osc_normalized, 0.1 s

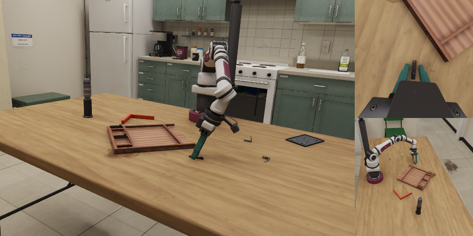R 476 209 14, 8 -34 -94, -98 -21 -1, 26. Camera 1334 661 406, -82 -51 -26, -54 84 5

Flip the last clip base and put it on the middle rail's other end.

[0.000, 0.000, 0.000, 0.000, 0.000, 0.000, 0.43]
